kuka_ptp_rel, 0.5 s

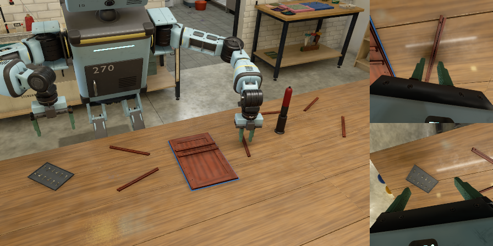R joints 116 68 -89 131 -89 91 -116, 380 -287 941, 0 0 -100, -1 100 0, 110. L joints 100 60 -91 77 -94 74 -2, 537 461 794, 0 -1 -100, 34 94 -1, 32. Torso joints 412. Base. Camera 1405 -197 1604, -76 32 -57, 38 92 1

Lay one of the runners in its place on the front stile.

L: PTP_REL {A1 -1.97, A2 -1.26, A3 -0.33, A4 -2.11, A5 -0.69, A6 -2.21, A7 -0.48}
